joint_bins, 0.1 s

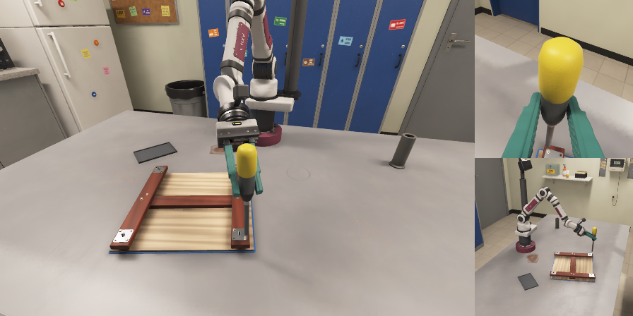R joints 2 35 110 120 37 21, 572 82 184, 77 38 -50, 44 -90 0, 29. Camera 867 158 434, -81 -26 -52, -29 96 -2

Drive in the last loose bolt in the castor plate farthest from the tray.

128 128 128 128 128 127 0
